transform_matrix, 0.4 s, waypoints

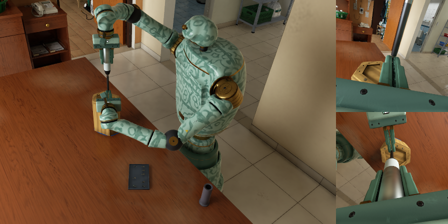R 523 -113 442, 0 0 -100, 99 -17 0, 31. L 525 -103 270, -26 -97 -1, -97 26 1, 3. Base. Camera 835 1080 1133, -38 -69 -62, -90 42 9
right matrix: 0.172 0.985 -0.001 0.523 0.985 -0.172 0.002 -0.113 0.002 -0.002 -1.000 0.442; gripper: 0.031
left matrix: 0.005 -0.967 -0.255 0.525 -0.008 0.255 -0.967 -0.103 1.000 0.007 -0.006 0.270; gripper: 0.003
base: 0.000 0.000 0.000

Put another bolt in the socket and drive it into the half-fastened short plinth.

right matrix: 0.172 0.985 -0.005 0.523 0.985 -0.172 0.002 -0.114 0.001 -0.005 -1.000 0.441; gripper: 0.000
left matrix: 0.013 -0.966 -0.258 0.523 -0.010 0.258 -0.966 -0.102 1.000 0.016 -0.007 0.274; gripper: 0.005
